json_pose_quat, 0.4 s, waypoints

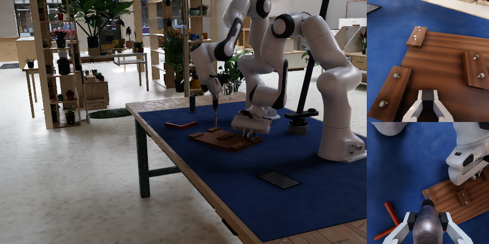R 394 -188 207, -37 0 -93, 0 100 0, 34. L 314 14 30, 65 49 -58, 60 -80 0, 0. Camera 1181 1678 610, -30 -92 -26, -95 32 -3
{"right": {"position": [0.394, -0.188, 0.207], "rotation": [0.189, 0.001, -0.982, -0.001], "gripper": 0.034}, "left": {"position": [0.314, 0.014, 0.030], "rotation": [0.144, -0.843, -0.284, -0.434], "gripper": 0.000}}

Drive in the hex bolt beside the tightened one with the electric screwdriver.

{"right": {"position": [0.414, -0.178, 0.230], "rotation": [0.191, 0.001, -0.982, -0.001], "gripper": 0.000}, "left": {"position": [0.313, 0.015, 0.026], "rotation": [0.145, -0.844, -0.283, -0.433]}}
